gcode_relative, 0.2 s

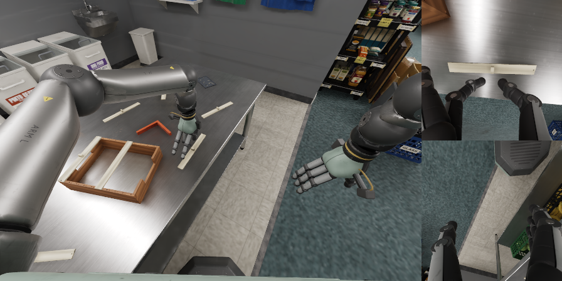R 368 -327 192, 0 0 -100, 0 100 0, 126, tips 0 -75 145, 23 74 147, 0 74 147, -23 74 147. L 629 97 76, 0 0 -100, 89 -45 0, 22, tips 0 21 145, 23 -103 129, 0 -19 147, -23 -103 129. Base. Camera 133 0 641, 66 1 -75, 2 -100 0

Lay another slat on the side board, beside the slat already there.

T2 G91 G1 X0.4 Y0.0 Z1.0 A0.0 B0.0 C2.1 S22.1
